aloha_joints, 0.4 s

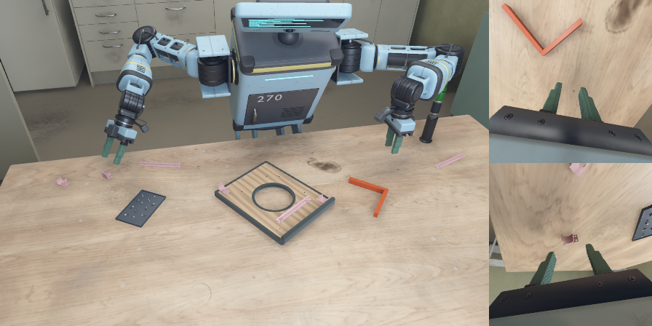R joints 114 143 -107 135 -135 46 -120, 189 -639 70, 40 -46 -79, 76 65 0, 58. L joints 130 70 -96 130 -86 90 150, 397 303 131, 0 0 -100, -100 0 0, 33. Torso joints 347. Base. Camera 1366 -363 876, -79 13 -60, 18 98 -1
[2.264, 1.218, -1.667, 2.265, -1.504, 1.567, 2.618, 0.30, 1.988, 2.504, -1.868, 2.348, -2.353, 0.811, -2.093, 0.52, 0.347, 0.000, 0.000, 0.000]

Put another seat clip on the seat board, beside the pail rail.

[2.264, 1.217, -1.667, 2.265, -1.504, 1.567, 2.618, 0.30, 2.015, 2.486, -1.932, 2.314, -2.408, 0.788, -2.077, 0.52, 0.347, 0.000, 0.000, 0.000]
